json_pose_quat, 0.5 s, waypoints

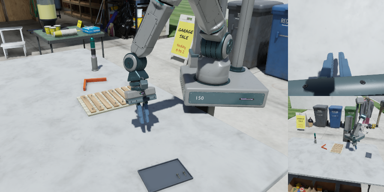R 321 -299 69, 30 17 -94, 42 -91 -3, 11. Base. Camera 1093 -254 556, -89 -5 -44, -6 100 0
{"arm": {"position": [0.321, -0.299, 0.069], "rotation": [0.052, -0.963, -0.207, -0.166], "gripper": 0.011}, "base": [0.000, 0.000, 0.000]}

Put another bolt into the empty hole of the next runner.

{"arm": {"position": [0.491, -0.206, 0.067], "rotation": [0.087, -0.902, -0.199, -0.372]}}
